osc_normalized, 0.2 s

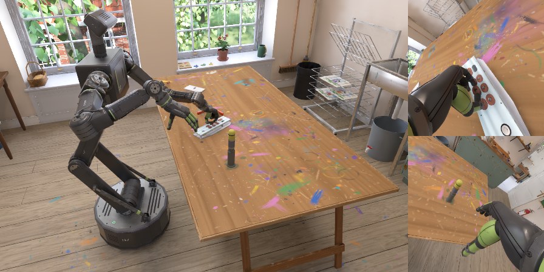R 444 -378 320, 0 0 -100, 100 0 0, 96, tips 15 -12 123, 21 106 124, 4 106 125, -13 107 122, -28 104 102. L 585 118 42, -4 -1 -100, -78 -62 4, 10, tips 17 -29 107, 18 -64 109, 7 -44 69, -10 -41 61, -21 -40 55. Base. Camera 551 -1463 980, -1 84 -55, 100 -1 -3

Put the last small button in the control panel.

[-0.001, 0.003, 0.002, 0.000, 0.000, 0.000, -1.00, 0.000, 0.000, 0.000, 0.000, 0.000, 0.000, 0.000, 0.000, 0.000, 0.000, 0.000, 0.000, 0.000, 0.000, 0.000, -0.003, 0.004, -0.009, -0.027, -0.002, 0.000, 1.00, 0.000, 0.000, 0.000, 0.000, 0.000, 0.000, 0.000, 0.000, 0.000, 0.000, 0.000, 0.000, 0.000, 0.000, 0.000, 0.000, 0.000, 0.000]
